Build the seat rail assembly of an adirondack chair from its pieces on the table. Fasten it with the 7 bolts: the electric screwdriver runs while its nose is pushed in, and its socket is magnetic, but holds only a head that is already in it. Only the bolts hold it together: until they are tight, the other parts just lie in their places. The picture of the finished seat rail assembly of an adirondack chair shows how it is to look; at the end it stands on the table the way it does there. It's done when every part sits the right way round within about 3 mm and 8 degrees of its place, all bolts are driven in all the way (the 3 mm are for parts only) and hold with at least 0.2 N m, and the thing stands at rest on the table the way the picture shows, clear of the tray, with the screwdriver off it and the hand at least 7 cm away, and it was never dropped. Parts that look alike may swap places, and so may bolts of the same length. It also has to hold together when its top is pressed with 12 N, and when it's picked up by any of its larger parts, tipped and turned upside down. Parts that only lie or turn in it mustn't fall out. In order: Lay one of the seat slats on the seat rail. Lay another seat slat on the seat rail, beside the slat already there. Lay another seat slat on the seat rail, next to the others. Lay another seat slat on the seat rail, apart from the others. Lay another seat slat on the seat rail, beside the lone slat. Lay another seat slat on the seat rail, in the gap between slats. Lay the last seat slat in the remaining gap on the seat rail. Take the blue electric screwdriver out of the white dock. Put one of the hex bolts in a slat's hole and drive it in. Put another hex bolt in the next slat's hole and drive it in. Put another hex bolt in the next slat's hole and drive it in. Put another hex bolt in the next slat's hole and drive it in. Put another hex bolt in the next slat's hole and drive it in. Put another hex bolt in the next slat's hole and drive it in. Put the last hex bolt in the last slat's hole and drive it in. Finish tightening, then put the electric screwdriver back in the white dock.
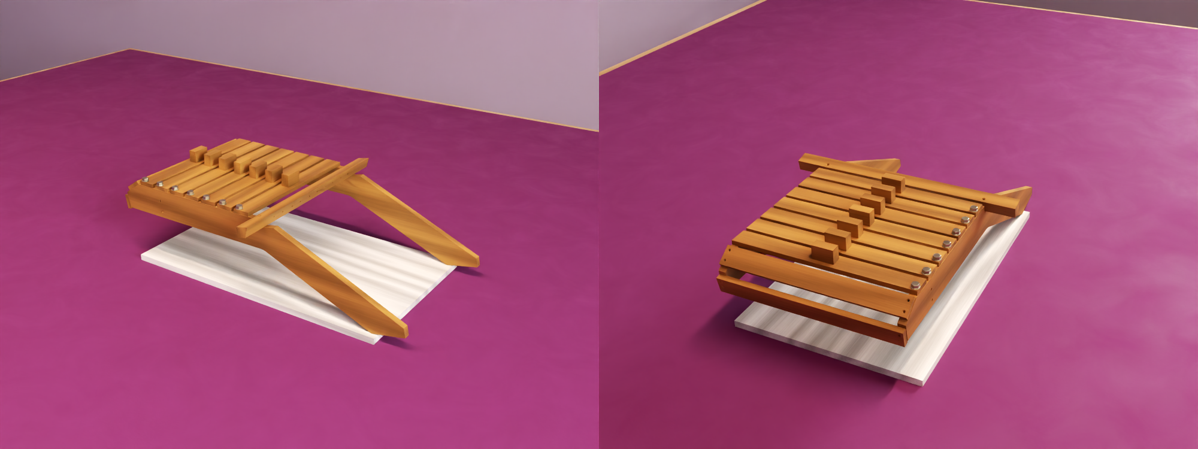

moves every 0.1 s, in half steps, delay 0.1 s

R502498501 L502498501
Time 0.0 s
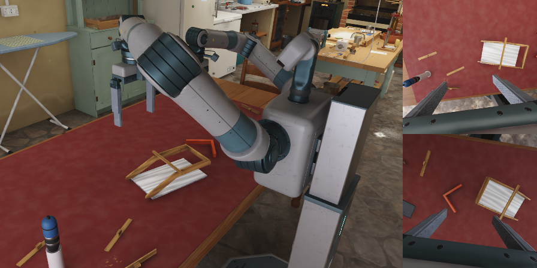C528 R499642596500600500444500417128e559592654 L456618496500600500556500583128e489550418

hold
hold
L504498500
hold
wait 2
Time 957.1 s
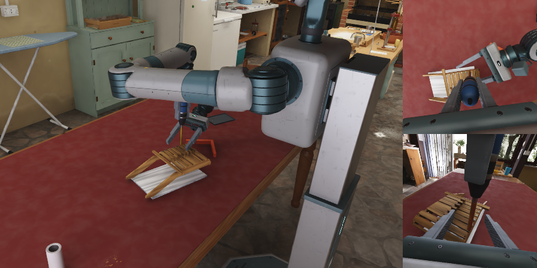C528 R484685574456541420413501548084e593641652 L488655583499600501576500564036e448592508

hold
hold
hold
hold
hold
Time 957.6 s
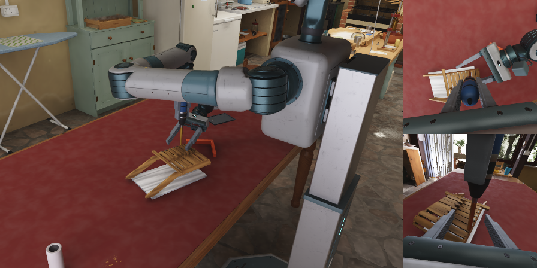C528 R484685574456541420413501548084e593641652 L488655583499600501576500564036e448592508

hold
hold
hold
hold
hold
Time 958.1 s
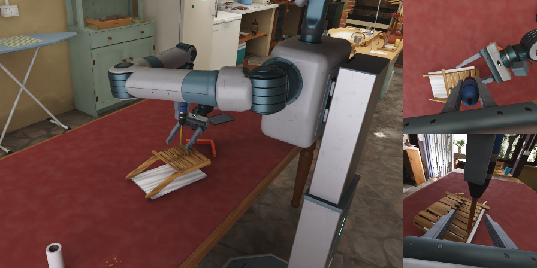C528 R484685574456541420413501548084e593641652 L488655583499600501576500564036e448592508

hold
hold
hold
hold
hold
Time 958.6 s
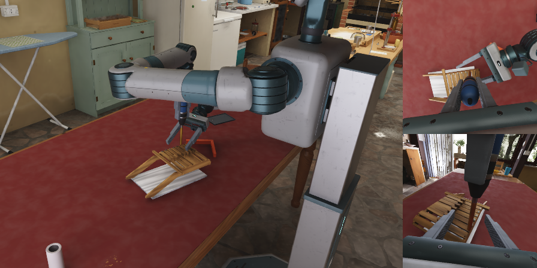C528 R484685574456541420413501548084e593641652 L488655583499600501576500564036e448592508

hold
hold
hold
hold
hold
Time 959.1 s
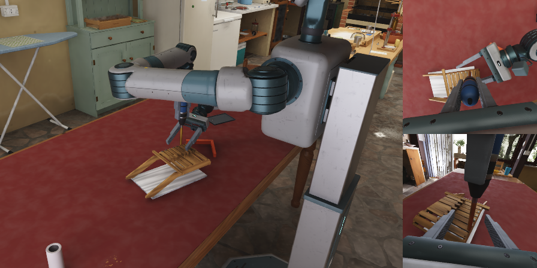C528 R484685574456541420413501548084e593641652 L488655583499600501576500564036e448592508

hold
hold
hold
hold
hold
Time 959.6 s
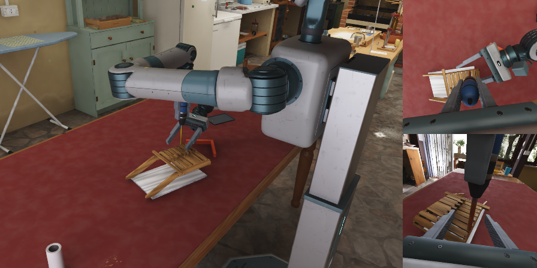C528 R484685574456541420413501548084e593641652 L488655583499600501576500564036e448592508

hold
hold
hold
hold
hold
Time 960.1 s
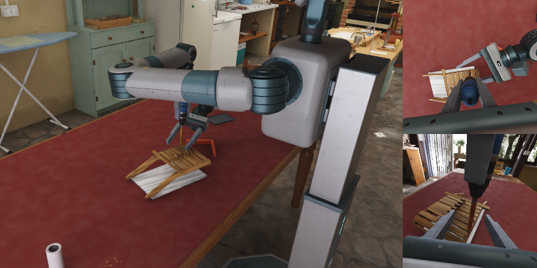C528 R484685574456541420413501548084e593641652 L488655583499600501576500564036e448592508

hold
hold
hold
hold
hold
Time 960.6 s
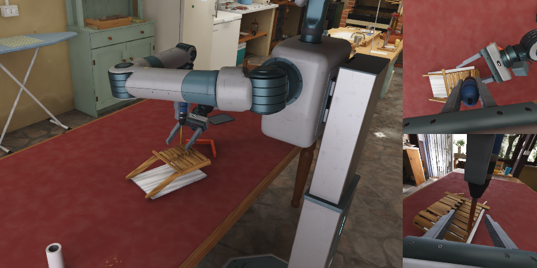C528 R484685574456541420413501548084e593641652 L488655583499600501576500564036e448592508

hold
hold
hold
hold
hold
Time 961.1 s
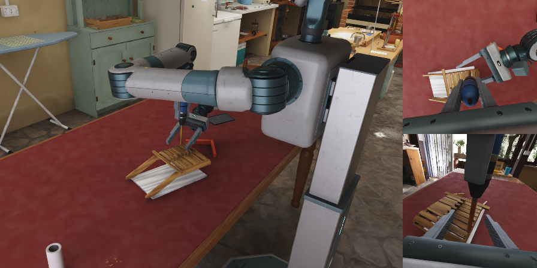C528 R484685574456541420413501548084e593641652 L488655583499600501576500564036e448592508

hold
hold
hold
hold
R500498496
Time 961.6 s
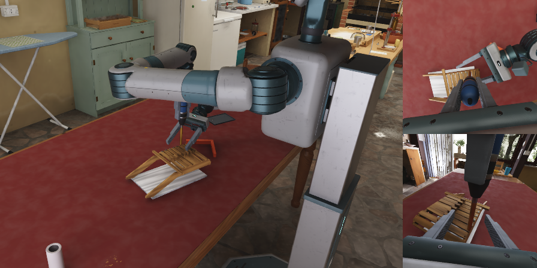C528 R484685574456541420413501548084e593641652 L488655583499600501576500564036e448592508

hold
R502498496
R503498499
hold
R503498499
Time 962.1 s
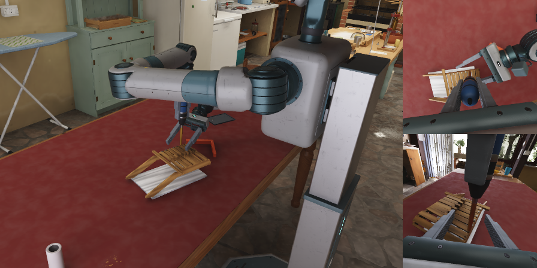C528 R484685574456541420413501548084e593641652 L488655583499600501576500564036e448592508

hold
hold
hold
hold
hold
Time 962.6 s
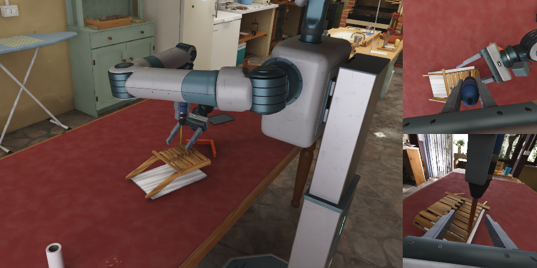C528 R484685574456541420413500548084e594641653 L488655583499600501576500564036e448592508

hold
hold
hold
hold
hold
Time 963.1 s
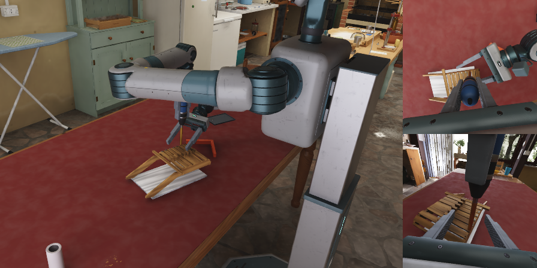C528 R484685574456541420413501548084e594641653 L488655583499600501576500564036e448592508

hold
hold
hold
hold
hold
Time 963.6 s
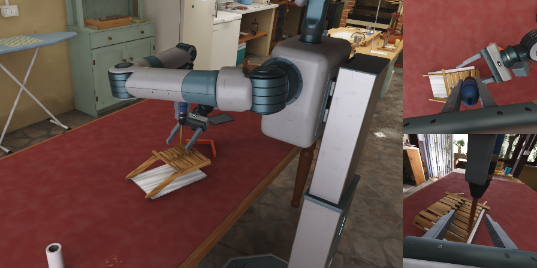C528 R484685574456541420413501548084e594641653 L488655583499600501576500564036e448592508

hold
hold
hold
hold
hold
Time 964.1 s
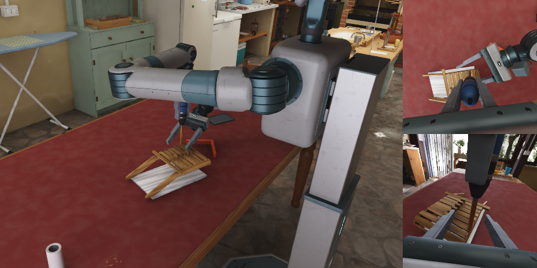C528 R484685574456541420413501548084e594641653 L488655583499600501576500564036e448592508

hold
hold
hold
hold
hold
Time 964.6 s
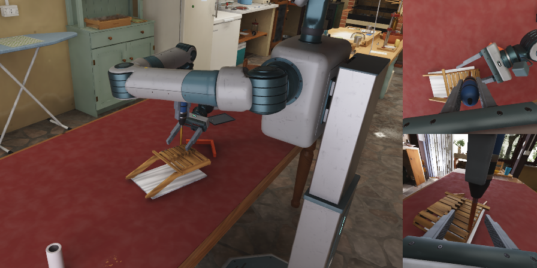C528 R484685574456541420413501548084e594641653 L488655583499600501576500564036e448592508

hold
hold
hold
hold
hold
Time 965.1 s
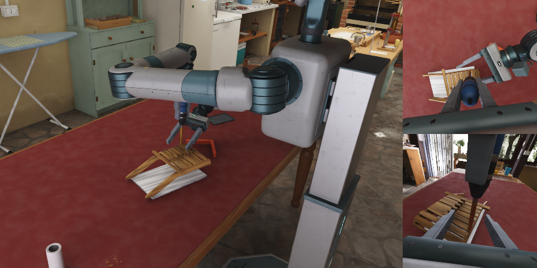C528 R484685574456541420413501548084e594641653 L488655583499600501576500564036e448592508

hold
hold
hold
hold
hold
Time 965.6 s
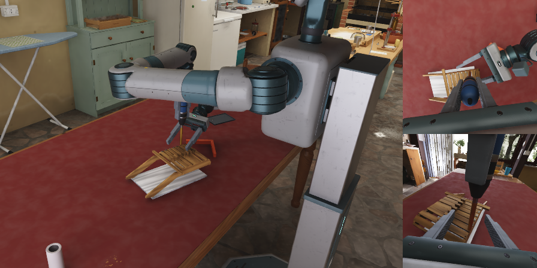C528 R484685574456541420413501548084e594641653 L488655583499600501576500564036e448592508

hold
hold
hold
hold
hold
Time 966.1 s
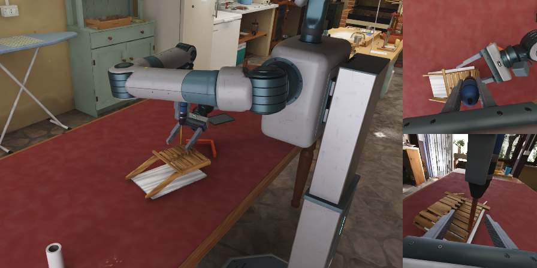C528 R484685574456541420413501548084e594641653 L488655583499600501576500564036e448592508

hold
hold
hold
hold
hold
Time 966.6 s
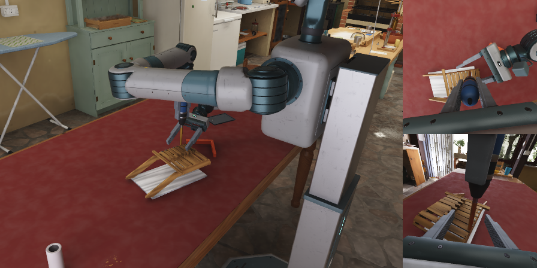C528 R484685574456541420413501548084e594641653 L488655583499600501576500564036e448592508

hold
hold
hold
hold
hold
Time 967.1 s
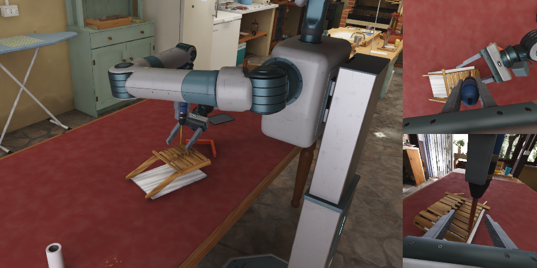C528 R484685574456541420413501548084e594641653 L488655583499600501576500564036e448592508

hold
hold
hold
hold
hold
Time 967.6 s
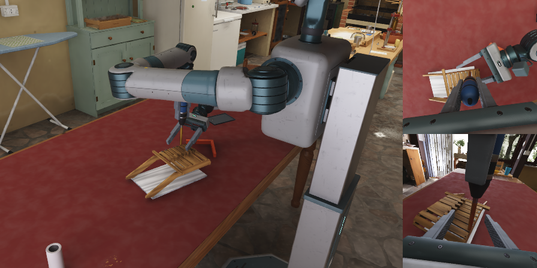C528 R484685574456541420413501548084e594641653 L488655583499600501576500564036e448592508

hold
hold
hold
hold
hold
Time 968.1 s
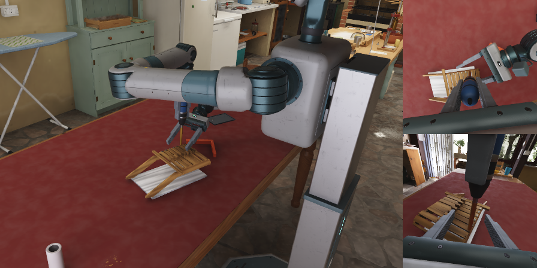C528 R484685574456541420413501548084e594641653 L488655583499600501576500564036e448592508

hold
hold
hold
hold
hold
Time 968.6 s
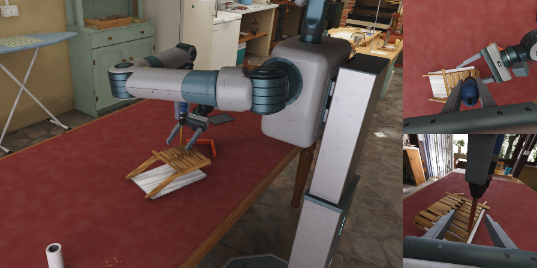C528 R484685574456541420413501548084e594641653 L488655583499600501576500564036e448592508

hold
hold
hold
hold
hold
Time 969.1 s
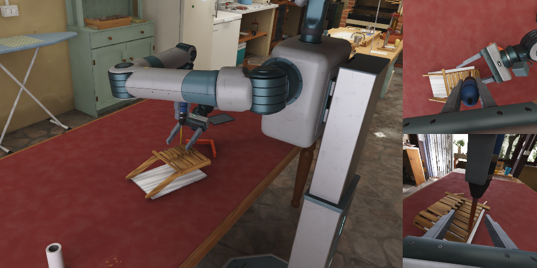C528 R484685574456541420413501548084e594641653 L488655583499600501576500564036e448592508

hold
hold
hold
hold
hold
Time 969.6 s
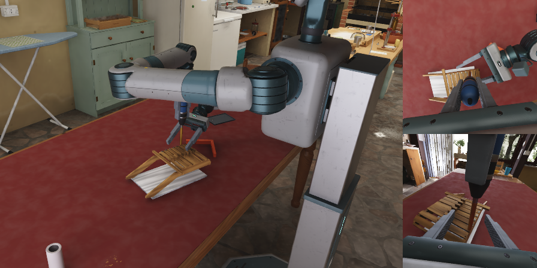C528 R484685574456541420413501548084e594641653 L488655583499600501576500564036e448592508

hold
hold
hold
hold
hold
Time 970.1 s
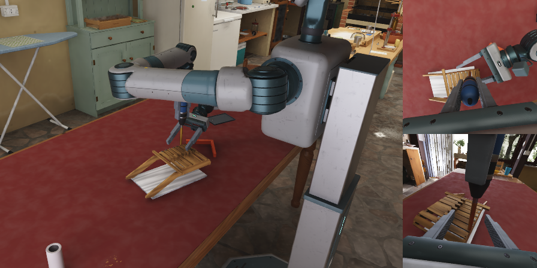C528 R484685574456541420413501548084e594641653 L488655583499600501576500564036e448592508

hold
hold
hold
hold
hold
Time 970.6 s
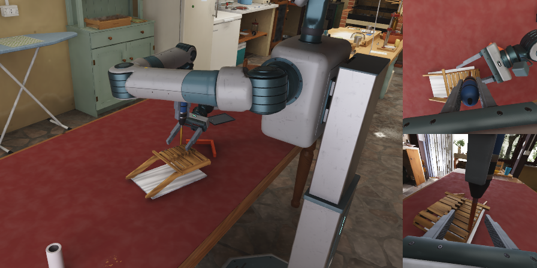C528 R484685574456541420413501548084e594641653 L488655583499600501576500564036e448592508

hold
hold
hold
hold
hold
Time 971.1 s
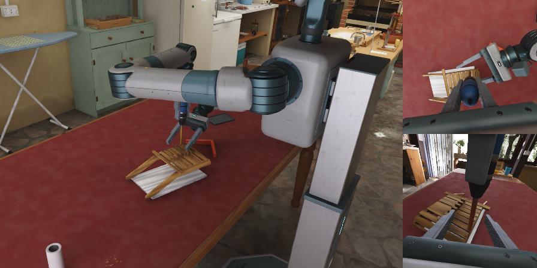C528 R484685574456541420413501548084e594641653 L488655583499600501576500564036e448592508

R503498499
hold
R504498500
hold
R504500500
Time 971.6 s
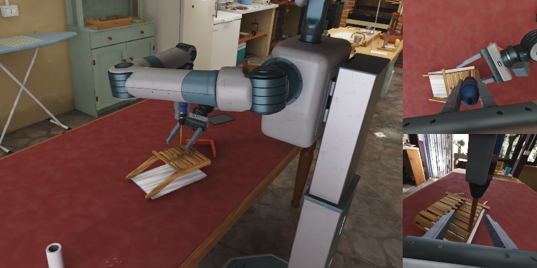C528 R484685575456541420413500548084e594641653 L488655583499600501576500564036e448592508

hold
hold
hold
hold
hold
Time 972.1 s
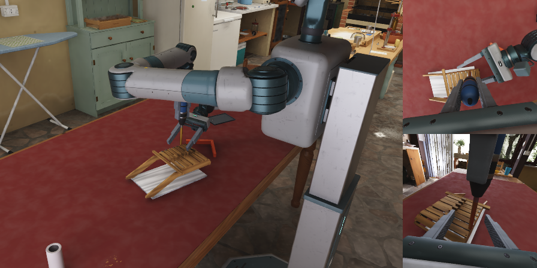C528 R485685575456541420413501548084e594641653 L488655583499600501576500564036e448592508

hold
hold
hold
hold
hold
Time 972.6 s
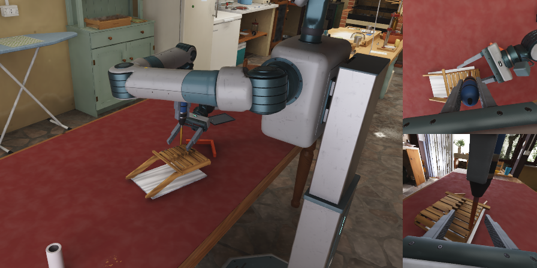C528 R485685575456541420413501548084e594641653 L488655583499600501576500564036e448592508

hold
hold
hold
hold
hold
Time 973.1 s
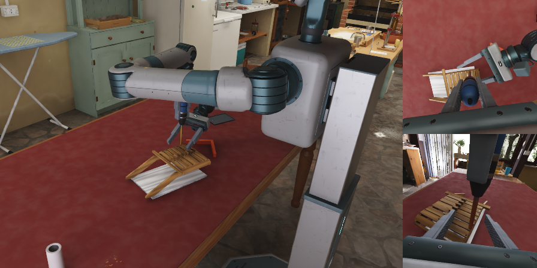C528 R485685575456541420413501548084e594641653 L488655583499600501576500564036e448592508

hold
hold
hold
hold
hold
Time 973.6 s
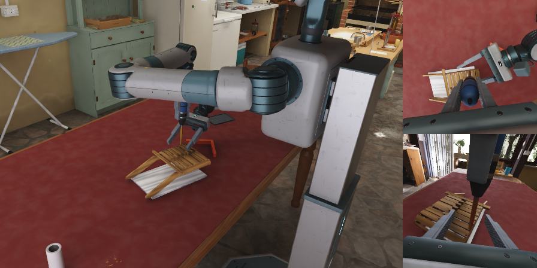C528 R485685575456541420413501548084e594641653 L488655583499600501576500564036e448592508

hold
hold
hold
hold
hold
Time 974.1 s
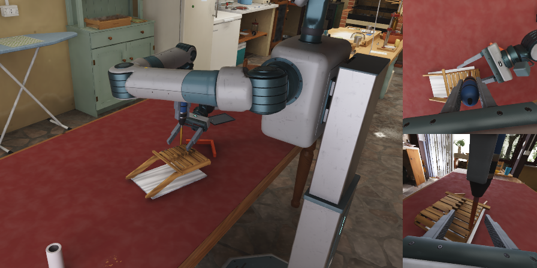C528 R485685575456541420413501548084e594641653 L488655583499600501576500564036e448592508

hold
hold
hold
hold
hold
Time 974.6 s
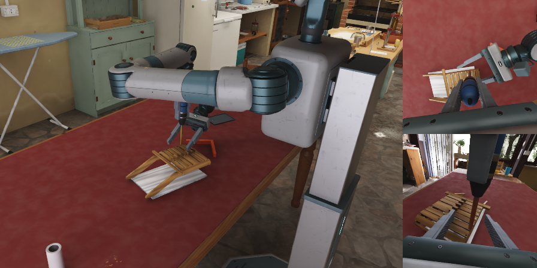C528 R485685575456541420413501548084e594641653 L488655583499600501576500564036e448592508

hold
hold
hold
hold
hold
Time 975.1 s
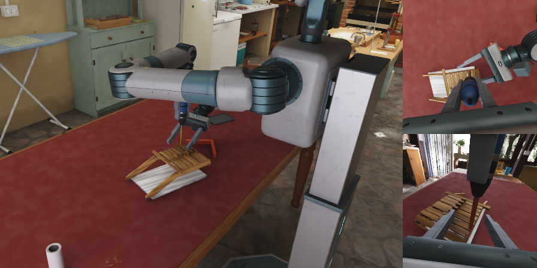C528 R485685575456541420413501548084e594641653 L488655583499600501576500564036e448592508

hold
hold
hold
hold
hold
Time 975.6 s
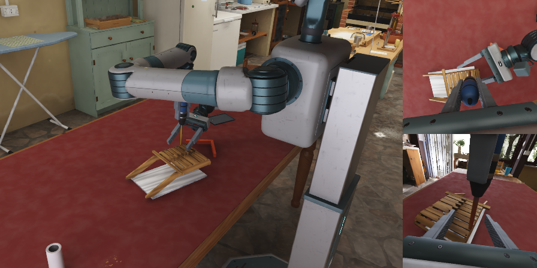C528 R485685575456541420413501548084e594641653 L488655583499600501576500564036e448592508

hold
hold
hold
hold
hold
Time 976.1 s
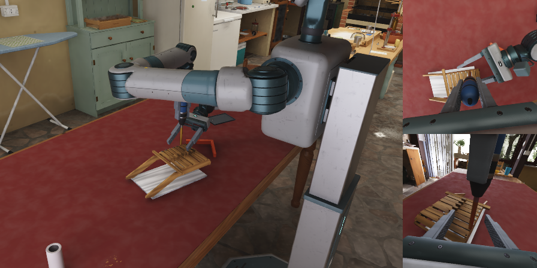C528 R485685575456541420413501548084e594641653 L488655583499600501576500564036e448592508

hold
hold
hold
hold
hold
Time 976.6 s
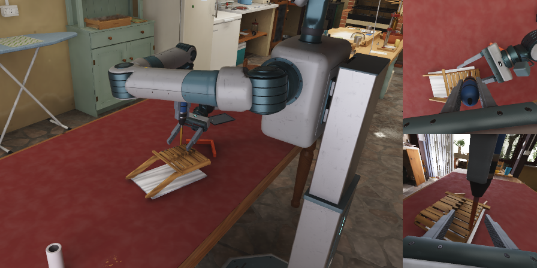C528 R485685575456541420413501548084e594641653 L488655583499600501576500564036e448592508

hold
hold
hold
hold
hold
